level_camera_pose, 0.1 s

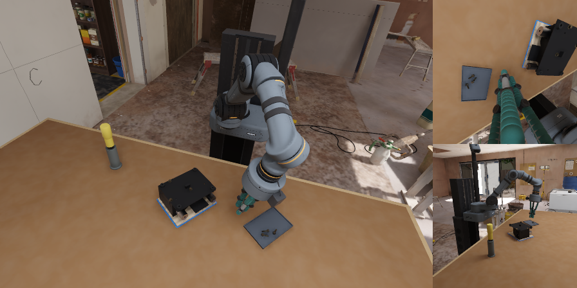R 125 597 429, -18 97 15, -98 -18 -6, 15. Base. Camera 704, 5 63 78, 100 -8 0
R531649357482597515402482494015 B500500500

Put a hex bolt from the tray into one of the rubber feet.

R525648359474595520404472506009
